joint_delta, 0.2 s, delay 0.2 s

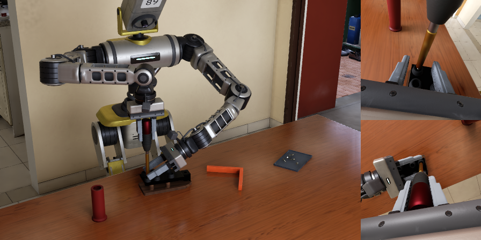R joints 102 35 -97 99 -80 89 69, 448 -130 212, 0 0 -100, -10 -99 0, 32. L joints 62 18 -86 76 -57 38 -70, 445 -124 77, -9 -88 -47, -99 11 0, 44. Torso joints 378. Base. Camera 1903 -668 916, -84 38 -39, 41 91 0

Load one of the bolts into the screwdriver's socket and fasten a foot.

R497501499502496497501490 L500500500501500500500500 B500500500
